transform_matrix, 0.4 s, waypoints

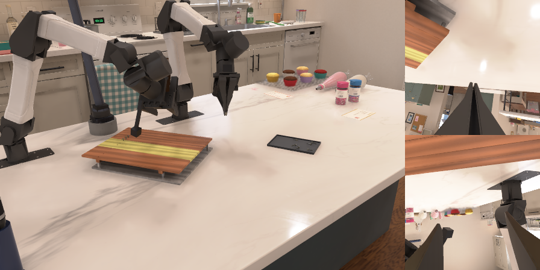R 294 96 880, -37 75 -55, -86 -50 -9, 70. L 396 252 875, 55 -42 -72, 57 82 -5, 2. Camera 1176 -420 1209, -75 55 -37, 60 80 -3
right matrix: 0.340 -0.864 -0.372 0.294 -0.437 -0.495 0.751 0.096 -0.833 -0.093 -0.546 0.880; gripper: 0.070
left matrix: -0.613 0.567 0.551 0.396 0.381 0.823 -0.423 0.252 -0.692 -0.050 -0.720 0.875; gripper: 0.002

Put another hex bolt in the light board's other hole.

right matrix: 0.355 -0.824 -0.441 0.321 -0.254 -0.539 0.803 0.144 -0.900 -0.173 -0.401 0.890
left matrix: -0.250 0.778 0.576 0.330 0.478 0.617 -0.625 0.200 -0.842 0.119 -0.526 0.873; gripper: 0.000
